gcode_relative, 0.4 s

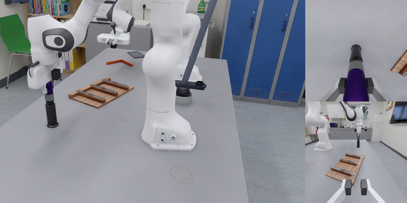R 479 -269 201, 0 99 -11, 100 0 0, 16. L 512 395 173, -1 0 -100, 0 -100 0, 35. Camera -71 1325 632, 15 -89 -44, -98 -19 5

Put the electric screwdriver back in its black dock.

T1 G91 G1 X0.0 Y0.1 Z0.0
T2 G91 G1 X-0.1 Y0.1 Z-1.1 A0.1 B0.2 C0.0 S63.8
